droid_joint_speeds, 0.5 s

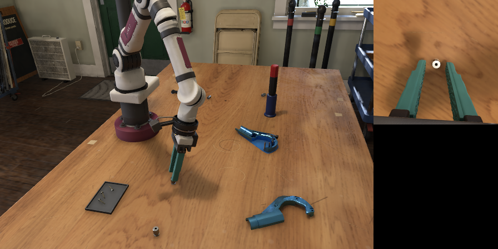R joints 37 39 112 -34 44 -59, 243 -257 41, -22 -13 -97, -51 86 0, 31. Camera 508 -885 581, -29 82 -49, 95 30 -5

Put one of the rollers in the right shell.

[0.00, 0.02, 0.00, -0.01, -0.03, 0.02, 0.66]
